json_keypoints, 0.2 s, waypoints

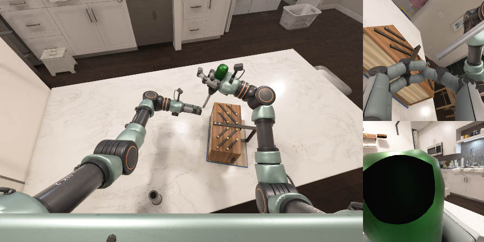R 591 -63 416, 42 89 17, 91 -42 -6, 0, tips 0 7 136, 12 -31 59, -12 -31 61. L 559 -92 215, -13 -98 -16, -68 -3 73, 0, tips 0 5 128, 12 -5 130, -12 -5 130. Base. Head 0 56. Camera 126 -1 785, 56 0 -83, 0 -100 0
{"right": {"points": [540.1, -169.4, 395.8, 581.9, -58.3, 416.4, 600.0, -66.7, 415.1], "thumb": [0.0, 6.6, 136.1], "index": [11.5, -30.5, 59.4], "middle": [-11.5, -30.7, 61.0]}, "left": {"points": [574.4, 25.3, 233.5, 552.2, -92.5, 222.2, 565.8, -92.0, 207.6], "thumb": [0.0, 5.4, 128.1], "index": [11.5, -4.5, 129.5], "middle": [-11.5, -4.9, 129.8]}, "base": [0.0, 0.0, 0.000], "head": [0.001, 0.977]}

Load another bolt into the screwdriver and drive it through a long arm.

{"right": {"points": [538.7, -168.0, 394.7, 582.8, -57.7, 414.6, 600.7, -66.4, 413.1], "thumb": [0.0, 14.6, 131.9], "index": [9.5, 11.4, 20.6], "middle": [-9.5, 11.3, 20.3]}, "left": {"points": [573.9, 25.0, 234.6, 551.7, -92.9, 223.3, 565.3, -92.3, 208.7], "thumb": [0.0, 4.5, 127.6], "index": [11.5, -4.0, 129.3], "middle": [-11.5, -4.1, 129.4]}, "head": [0.001, 0.979]}
